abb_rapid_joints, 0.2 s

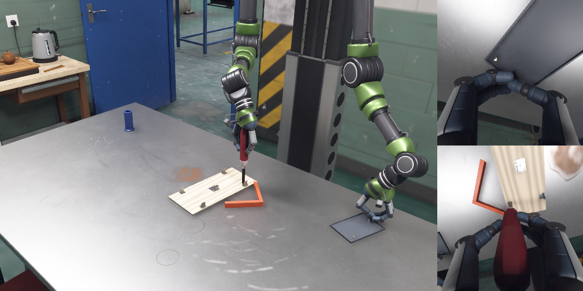R joints -32 -5 95 30 -62 129, 391 29 166, 0 0 -100, -26 -97 0, 19, tips 0 -18 145, 12 18 146, -12 17 145. L joints 63 5 55 25 -92 40, 253 466 13, -5 0 -100, 30 -95 -1, 0, tips 0 4 129, 12 -4 130, -12 -4 130. Torso joints 827. Base. Camera 1408 800 836, -67 -59 -46, -67 75 2
T_ROB_R: MoveAbsJ [-32.0,-5.5,94.8,29.9,-61.6,129.1], vmax, fine, tool0;
T_ROB_R: g_MoveTo 18.8;
T_ROB_R: Set_thumb [0.0,-18.2,144.6];
T_ROB_R: Set_index [11.5,18.4,146.0];
T_ROB_R: Set_middle [-11.5,17.1,145.3];
T_ROB_L: MoveAbsJ [62.7,5.4,55.0,24.8,-91.6,39.6], vmax, fine, tool0;
T_ROB_L: g_MoveTo 0.0;
T_ROB_L: Set_thumb [0.0,4.0,128.8];
T_ROB_L: Set_index [11.5,-4.0,130.3];
T_ROB_L: Set_middle [-11.5,-4.1,129.7];
Set_torso [826.7];
Set_base [0.0,0.0,0.0];

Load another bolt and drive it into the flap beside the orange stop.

T_ROB_R: MoveAbsJ [-32.2,-5.2,94.7,29.7,-61.6,129.4], vmax, fine, tool0;
T_ROB_R: g_MoveTo 3.9;
T_ROB_R: Set_thumb [0.0,0.3,137.3];
T_ROB_R: Set_index [11.5,1.3,138.9];
T_ROB_R: Set_middle [-11.5,1.4,138.6];
T_ROB_L: Set_thumb [0.0,1.9,127.6];
T_ROB_L: Set_index [11.5,-1.4,128.8];
T_ROB_L: Set_middle [-11.5,-2.0,128.4];
Set_base [-0.1,-0.2,0.0];
